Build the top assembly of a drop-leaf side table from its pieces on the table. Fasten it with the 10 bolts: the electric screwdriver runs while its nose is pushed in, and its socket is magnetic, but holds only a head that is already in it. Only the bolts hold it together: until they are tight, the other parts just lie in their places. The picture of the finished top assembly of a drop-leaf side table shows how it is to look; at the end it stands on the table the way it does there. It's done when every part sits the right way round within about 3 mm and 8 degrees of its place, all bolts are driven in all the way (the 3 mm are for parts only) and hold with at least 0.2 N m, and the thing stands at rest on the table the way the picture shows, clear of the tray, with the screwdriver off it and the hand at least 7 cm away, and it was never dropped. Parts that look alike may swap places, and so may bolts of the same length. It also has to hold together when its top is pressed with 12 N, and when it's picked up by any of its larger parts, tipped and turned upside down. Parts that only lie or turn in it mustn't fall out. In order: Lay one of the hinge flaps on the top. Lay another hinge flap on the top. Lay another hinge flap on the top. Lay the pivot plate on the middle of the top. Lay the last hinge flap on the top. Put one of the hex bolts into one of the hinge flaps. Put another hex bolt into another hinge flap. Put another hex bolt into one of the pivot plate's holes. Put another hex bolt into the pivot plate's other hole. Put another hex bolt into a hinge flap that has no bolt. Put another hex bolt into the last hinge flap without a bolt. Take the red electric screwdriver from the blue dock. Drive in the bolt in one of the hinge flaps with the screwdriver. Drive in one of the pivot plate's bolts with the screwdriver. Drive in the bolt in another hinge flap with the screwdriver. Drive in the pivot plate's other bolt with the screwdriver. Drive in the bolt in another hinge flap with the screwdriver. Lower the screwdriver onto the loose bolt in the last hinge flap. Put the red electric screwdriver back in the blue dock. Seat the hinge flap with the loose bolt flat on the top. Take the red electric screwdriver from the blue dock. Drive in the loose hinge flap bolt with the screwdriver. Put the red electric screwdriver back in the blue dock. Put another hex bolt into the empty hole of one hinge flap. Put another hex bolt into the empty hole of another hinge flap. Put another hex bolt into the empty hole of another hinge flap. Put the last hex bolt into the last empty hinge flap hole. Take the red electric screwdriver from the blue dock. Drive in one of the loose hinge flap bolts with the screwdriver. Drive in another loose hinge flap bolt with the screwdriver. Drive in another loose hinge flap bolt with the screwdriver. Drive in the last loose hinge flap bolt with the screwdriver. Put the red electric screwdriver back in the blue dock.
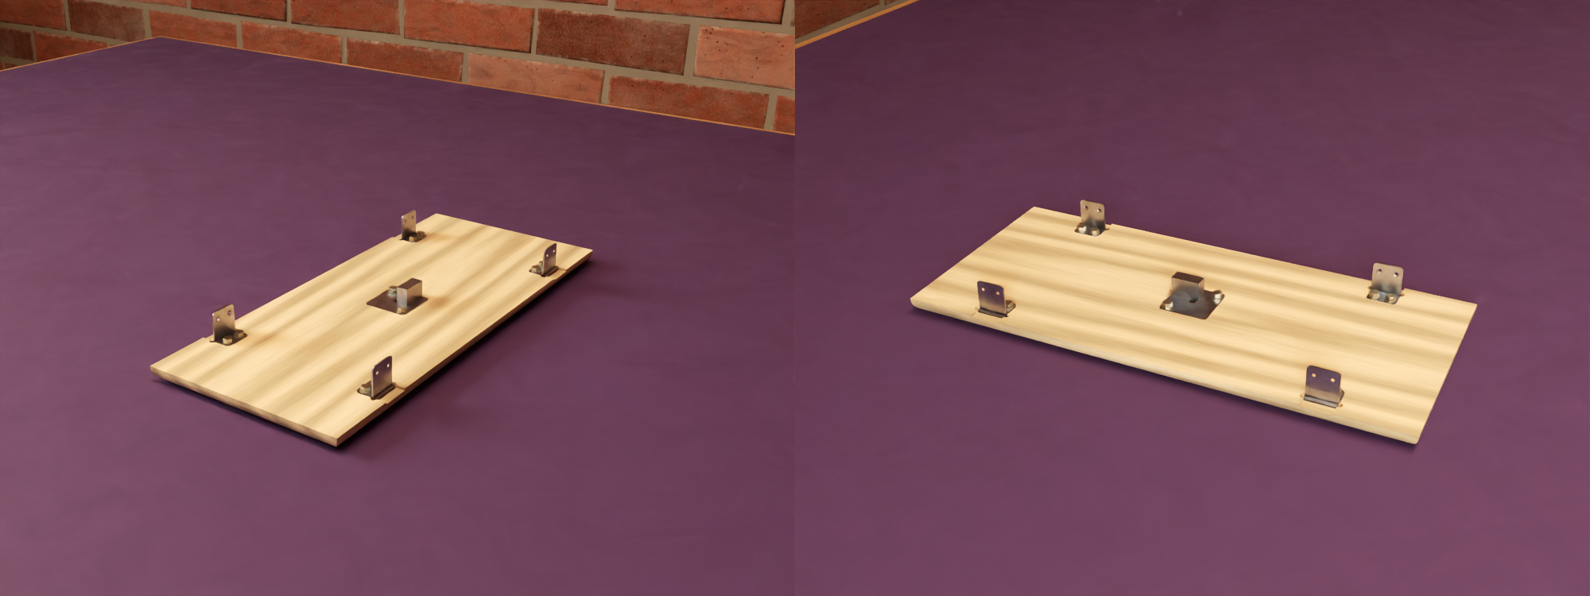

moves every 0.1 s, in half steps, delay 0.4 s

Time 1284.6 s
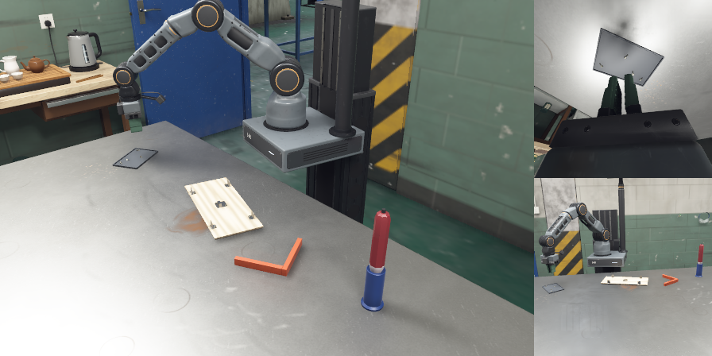C526 R384645635504600501532500405009e453549637

R505518496504434498500
R505518496504434498500
R505518496505434499500
R503518495505436499500
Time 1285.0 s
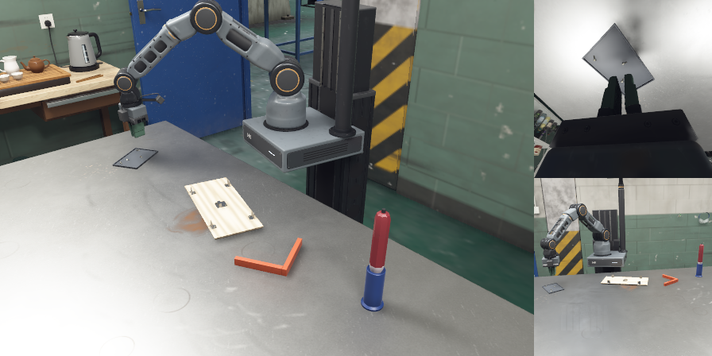C526 R385650634505600505578500437009e452551635

R503518495505434499500
R502518497504434500500
R505520496504434500500
R505520496504434500500
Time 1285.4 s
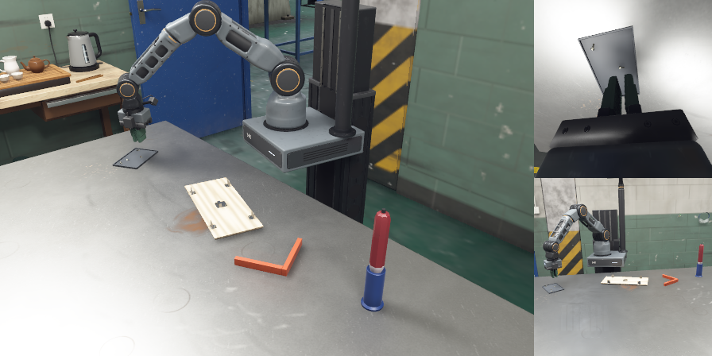C526 R386654633502599510598500481009e451552633

R504520493504434500500
R501516494503436502500
R503516495503442502500
R502514497502450504500
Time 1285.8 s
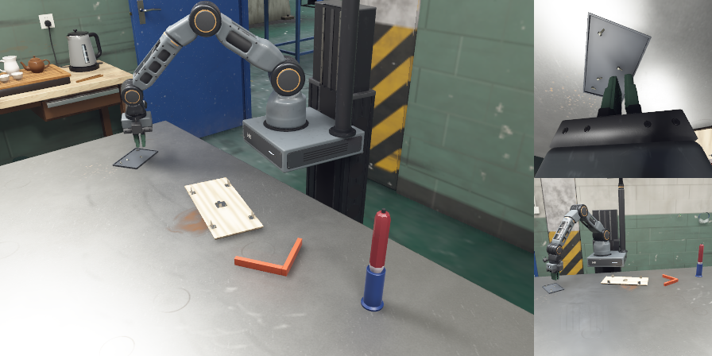C526 R386658632496599513595499531009e451552632

R502512497501464503500
R501506498500480500500
R500502500500492500500
hold
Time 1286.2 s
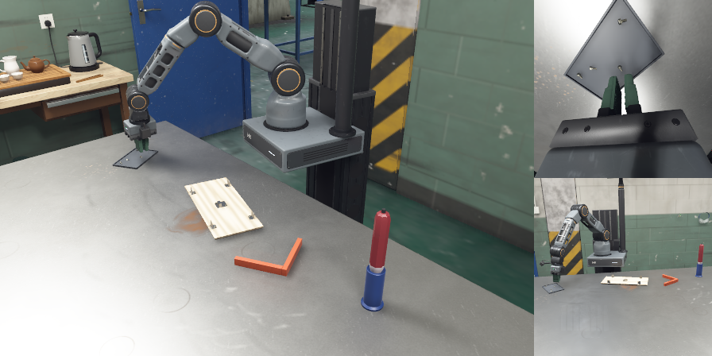C526 R387662631489599513573499568009e452552632

hold
hold
hold
hold
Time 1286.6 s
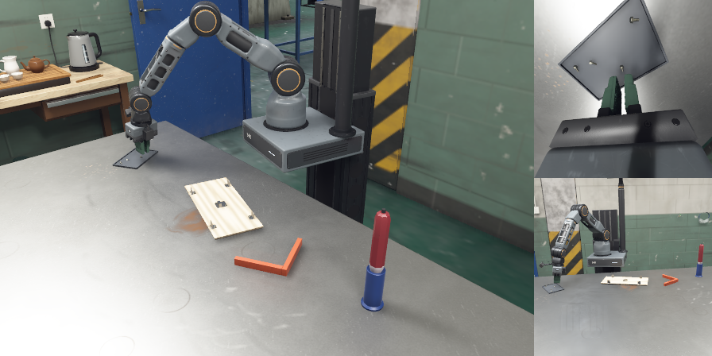C526 R387663630488599511566500575009e451552632

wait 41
R499502502
R491504507500496500500
R483506513500492500500
R473512521500488500500
R469518528500488500500
R478522522500492500500
R492520509
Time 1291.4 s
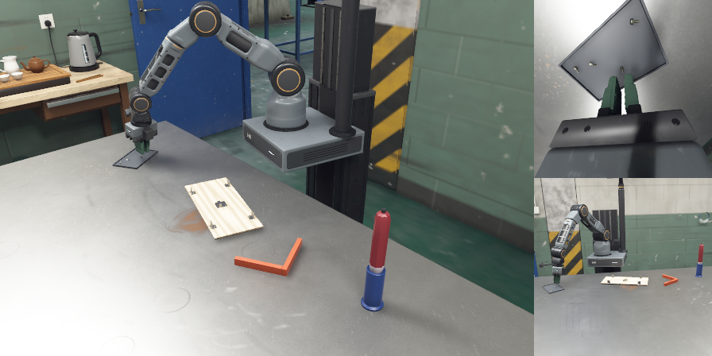C526 R386663631487599511565500576009e450553633

R499514502
R500508500
R500504500
hold
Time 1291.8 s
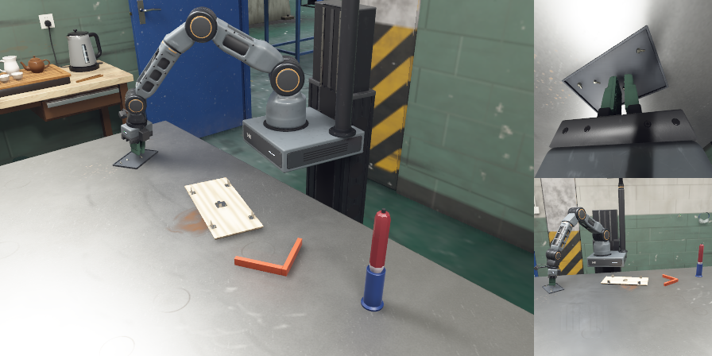C526 R381667636487599510559500580009e447558635

R500500500
hold
hold
hold
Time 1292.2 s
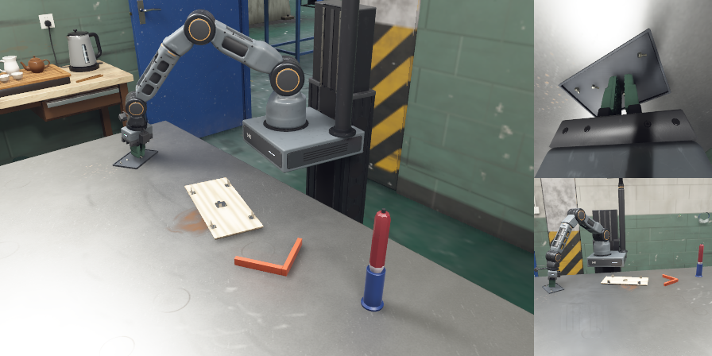C526 R381669636487599510559500580009e447559635

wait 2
R498500499
hold
R500502500
R500504500
R500504500
R500504500
R500500500
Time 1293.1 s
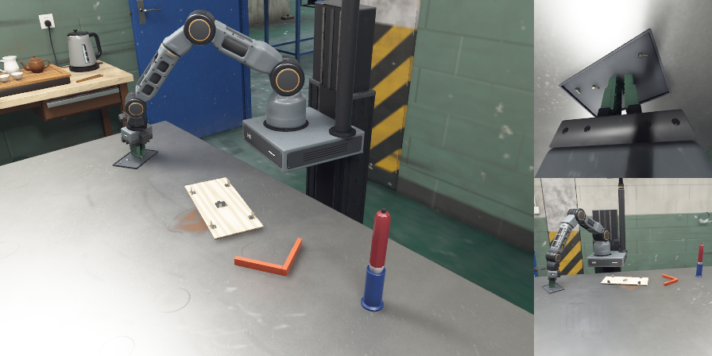C526 R380669636487599510559500580009e446559635

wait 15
R500500500500500500497
hold
hold
hold
hold
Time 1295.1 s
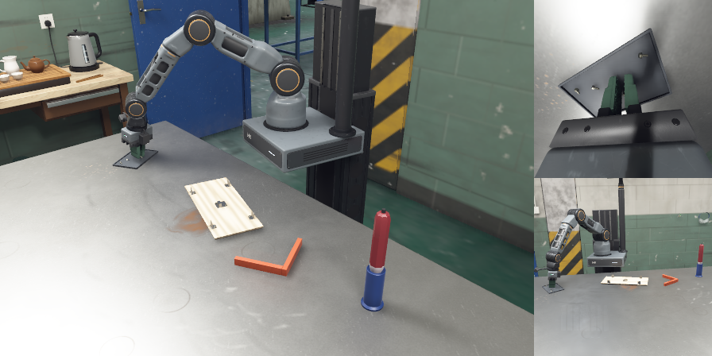C526 R380669636487599510559500580009e446559635

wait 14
R502496501
R503486499
R510478492500498500500
R525474473502496501500
R544474454502494501500
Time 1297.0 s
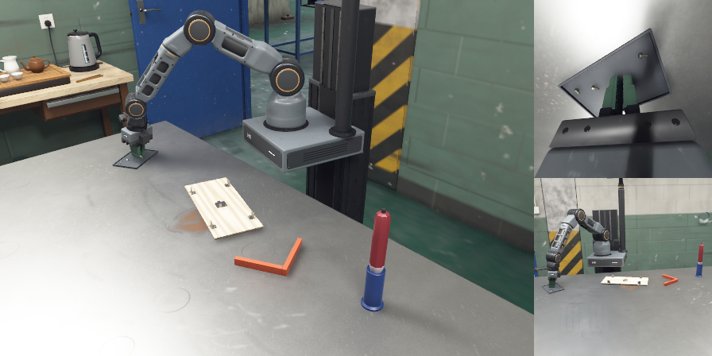C526 R381669636487599510559500580006e446559635

R560478435502492501500
R566486428502490504500
R568494429502490504500
R570494430502490501500
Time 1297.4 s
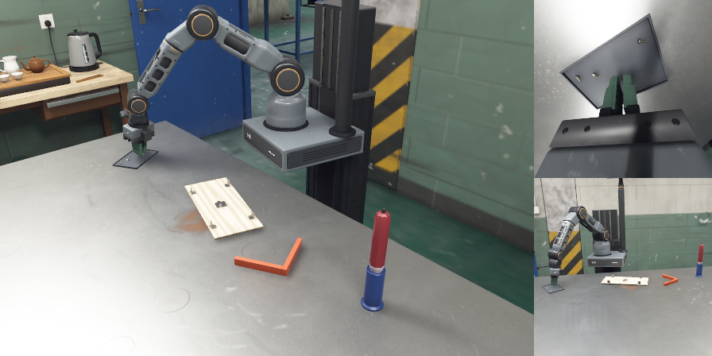C526 R384665632486598511558500582006e449555634

R573494432502490501500
R576492431501488503500
R573492432501490503500
R572492431501490503500
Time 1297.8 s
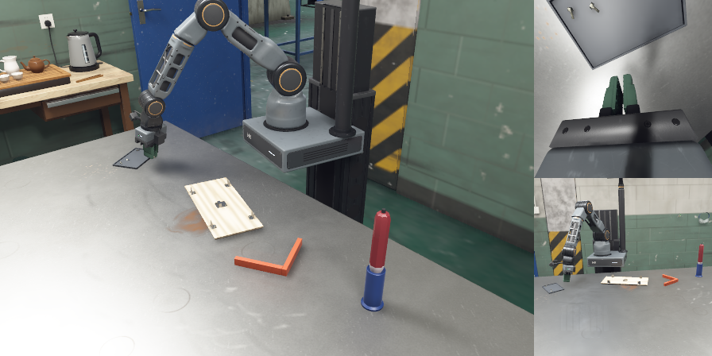C526 R400662615482598511551499586006e459545624

R571490428501490503500
R572490426501490503500
R571490428502490501500
R567492431502490501500
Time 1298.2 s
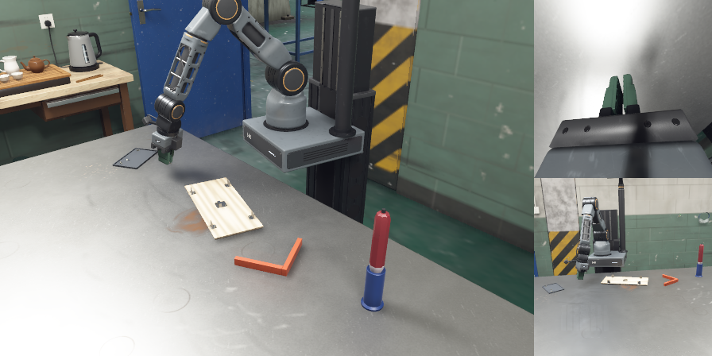C526 R416660600479597511544500590006e468540616

R565494430501490503500
R569494427501490503500
R571496428501490503500
R570496430501490503500
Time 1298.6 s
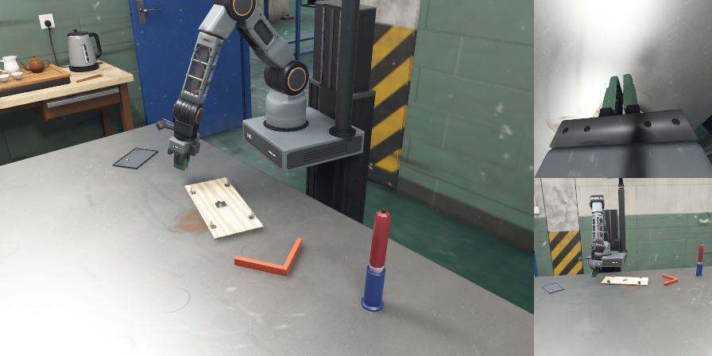C526 R430658587476597510538499593006e475537610

R570494430501490503500
R569490432501490503500
R571490428501488503500
R573490425501488503500
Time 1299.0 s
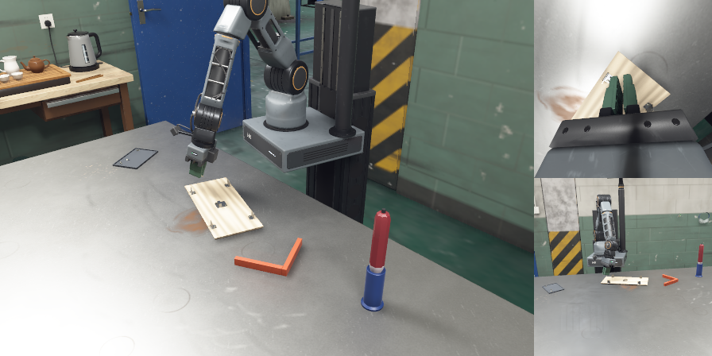C526 R447656569472596509530499595006e487536601

R573494425501490503500
R571496428501490503500
R568496429501490503500
R568494429501490503500
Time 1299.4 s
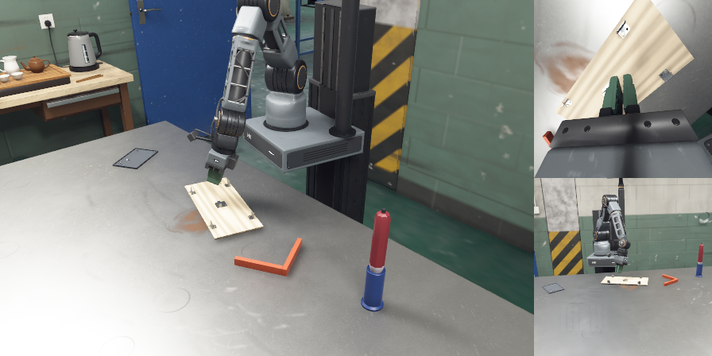C526 R460654556469595508523499597006e493536597

R569494427501490503500
R570490425501490503500
R572488426499490502500
R573488425498490503500
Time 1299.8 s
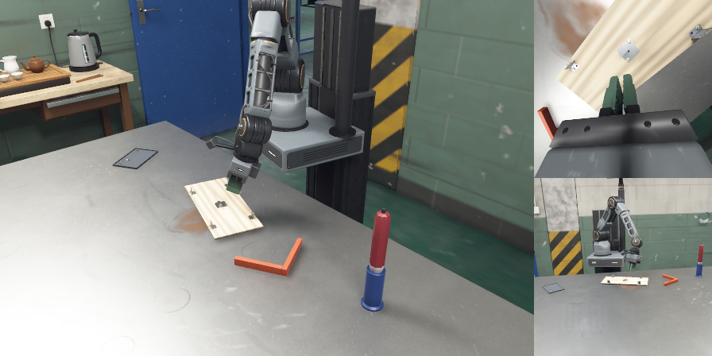C526 R477653538466594506515499599006e504540588

R570490425500490504500
R567494426501488503500
R568494429501488503500
R570492430498490503500
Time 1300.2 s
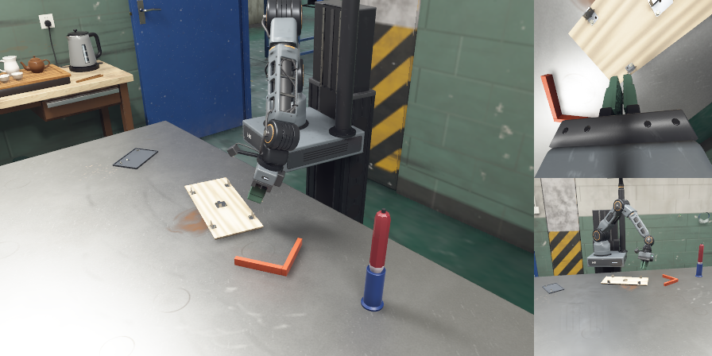C526 R491651524464593504508499600006e510544583

R573494429498490503500
R570494430501490503500
R562492435501490503500
R549492445499492502500
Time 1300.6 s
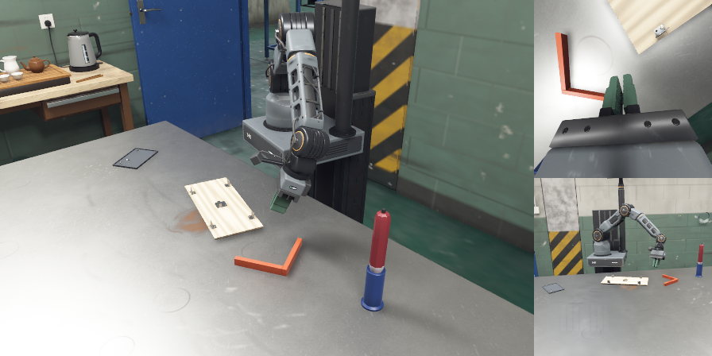C526 R506649508460592501500498600006e518552577

R532494466497494501500
R517498482
hold
R501500498
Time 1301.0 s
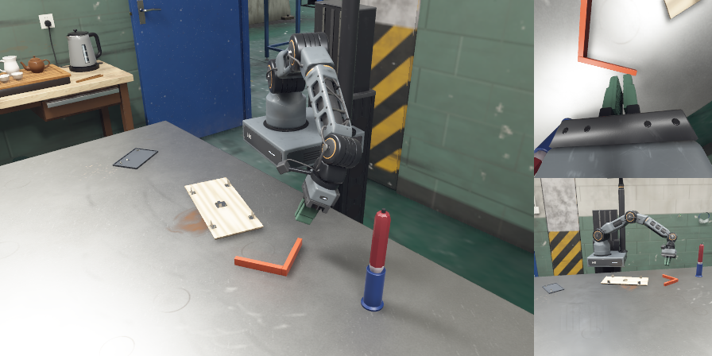C526 R520648493458591499493498600006e526564570

hold
hold
hold
hold
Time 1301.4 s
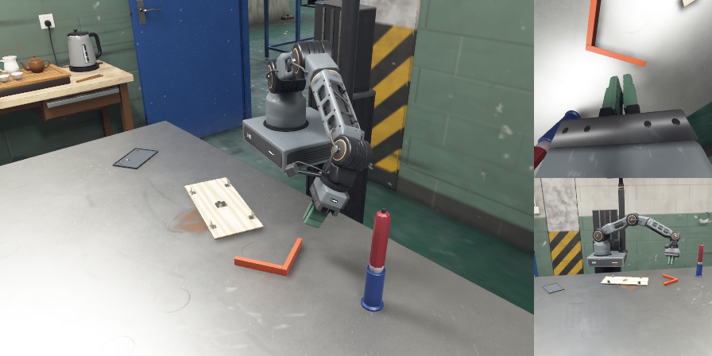C526 R524647490458591497491499600006e529569568

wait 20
R499500502501500503500
R496504502499500509500
R493506503498500520500
R489510507497500533500
R486512512496500546500
R482514515495500555500
R482514515495500560500
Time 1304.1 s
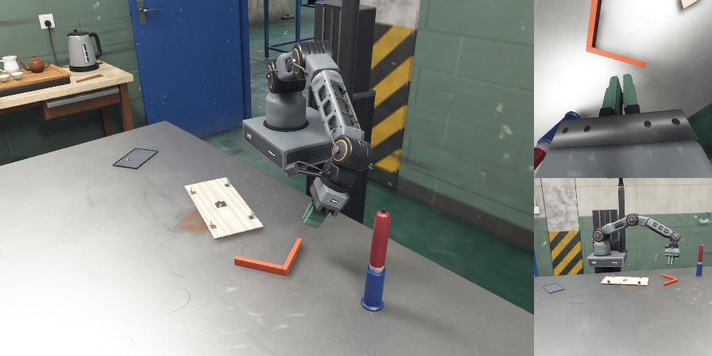C526 R523648490454589497491499600006e530570568

R482512515495502562500
R483512513495502562500
R483516513495500562500
R487520513496500558500
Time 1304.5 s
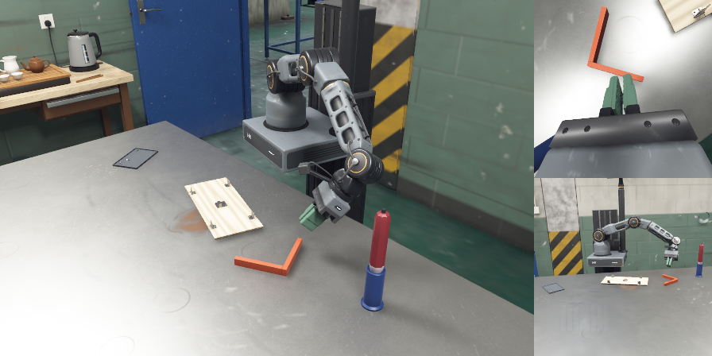C526 R520650493426567494492499600006e536578567

R491526511497500545500
R494528506497500528500
R498522503499500513500
R500514500
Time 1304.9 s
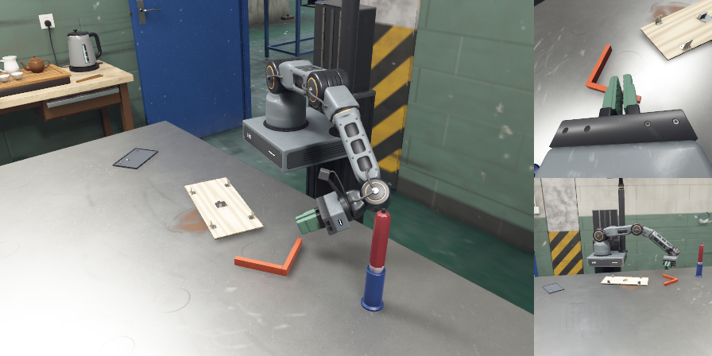C526 R516653495404527493492499600006e541595565

hold
hold
hold
hold
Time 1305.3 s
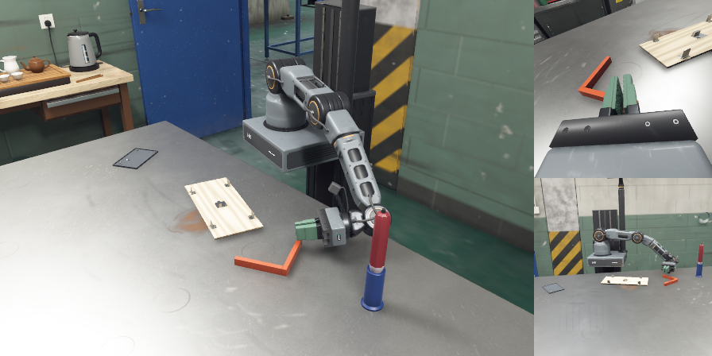C526 R515658497401510492492500600006e541605566

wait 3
R500502500
R500504500
R500504500
R500504500
hold
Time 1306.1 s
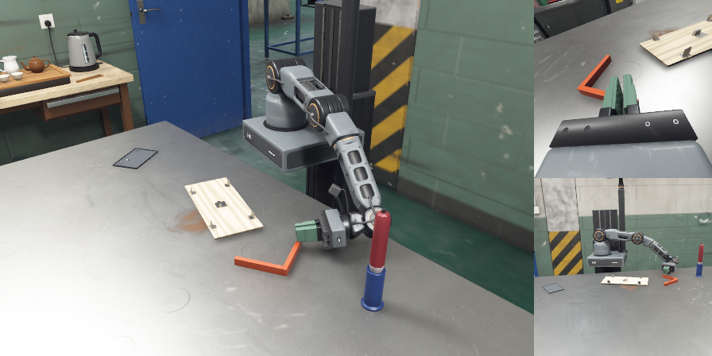C526 R515659496401510492492500600006e541605566

R500504500
R500506500
R500500500
hold
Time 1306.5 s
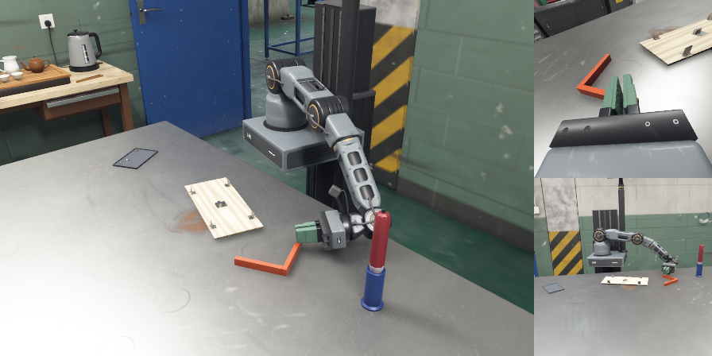C526 R515660496401510492492500600006e541607566

hold
hold
hold
hold
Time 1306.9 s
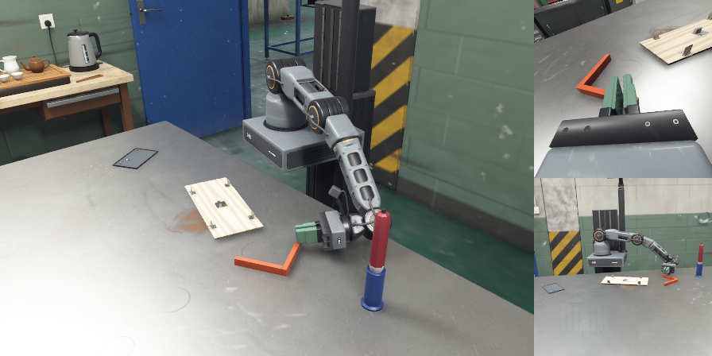C526 R515660496401510492492500600006e541607566

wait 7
R500500500500500500514
hold
hold
hold
hold
hold
R500498500499500497500
R497498501501500491500
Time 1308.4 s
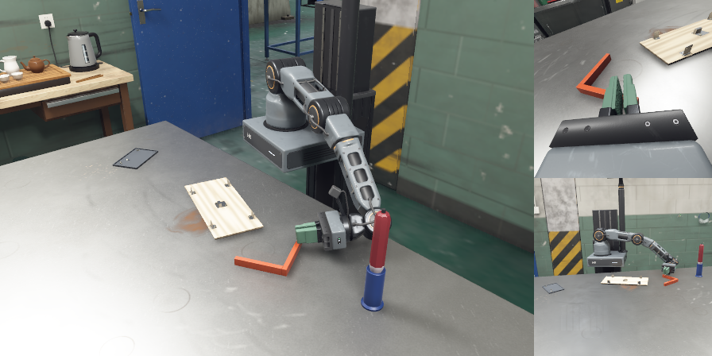C526 R516660496401510492492500600015e541607566

R496498500502500480500
R496500500503502464500
R496500500502504450500
R494500499504508439500
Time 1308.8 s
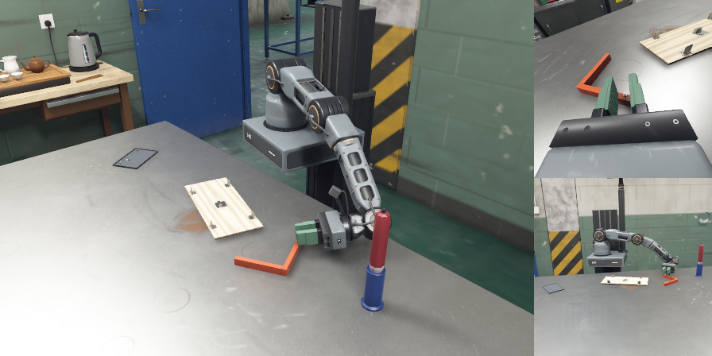C526 R516660496401511492492500600020e541605566

R494500499504510435500
R495500501501512433500
R495502504500516434500
R497506505498518436500
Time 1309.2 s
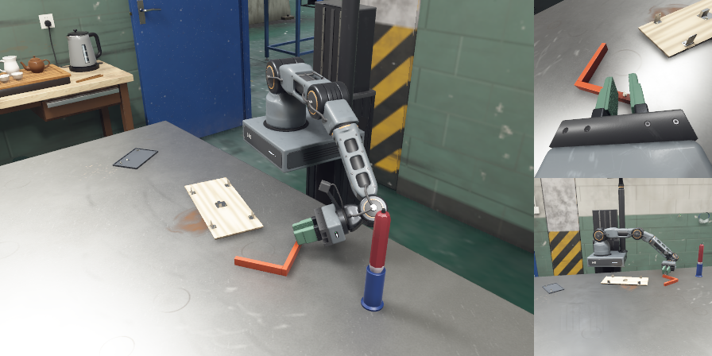C526 R514660496408539495494500600020e538589565

R498508503496520437500
R498508503493522438500
R498508503491524441500
R498508503488524446500
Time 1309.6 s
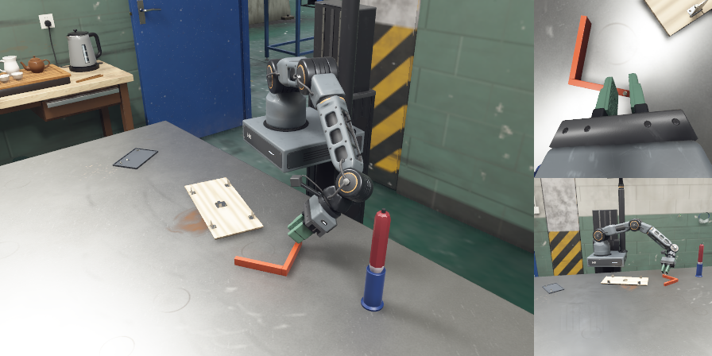C526 R513661497438578503505499600020e528575566

R498506503488522453500
R498504503493516468500
R501502503497510482500
R502502501498504492500
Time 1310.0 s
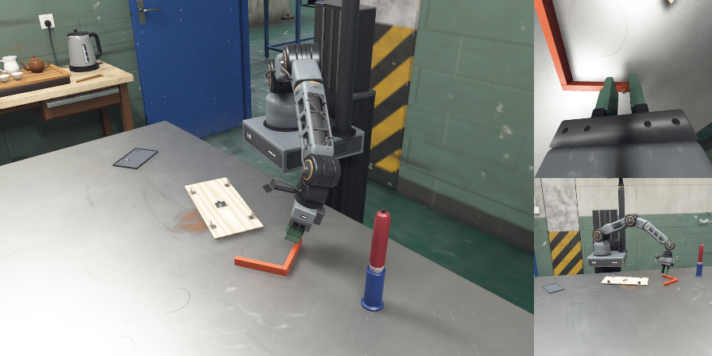C526 R513663497478598505521500598020e518568567

hold
hold
hold
hold
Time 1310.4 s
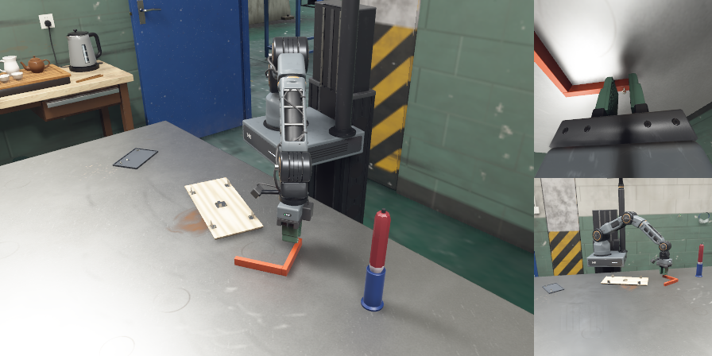C526 R513663498499600501531499595020e514566568

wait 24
R500502500
R500506500
R500506500
R500506500
R498506499
R498506499
